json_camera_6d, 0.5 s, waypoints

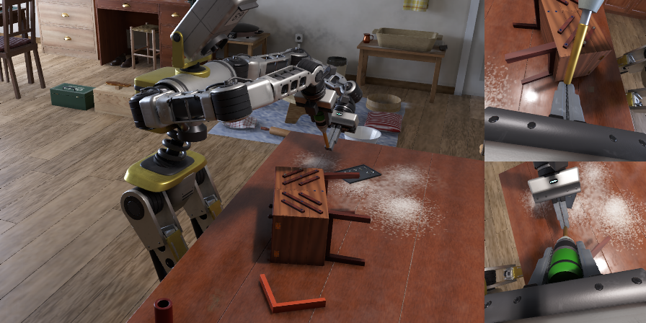R 234 -126 1682, 27 54 80, 87 23 -44, 37. L 278 -49 1807, -39 86 -31, -86 -23 45, 1. Base. Camera 885, 2 -91 -41
{"right": {"position": [0.234, -0.126, 1.682], "rotation": [0.424, -0.811, 0.403, 0.866, 0.232, -0.443], "gripper": 0.037}, "left": {"position": [0.278, -0.049, 1.807], "rotation": [-0.312, -0.448, -0.838, -0.865, -0.232, 0.445], "gripper": 0.001}, "base": [0.000, 0.000, 0.000]}

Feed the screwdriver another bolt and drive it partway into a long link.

{"right": {"position": [0.232, -0.128, 1.678], "rotation": [0.424, -0.812, 0.402, 0.865, 0.231, -0.446], "gripper": 0.000}, "left": {"position": [0.276, -0.052, 1.804], "rotation": [-0.310, -0.455, -0.835, -0.863, -0.233, 0.448], "gripper": 0.000}, "base": [0.000, 0.000, 0.000]}
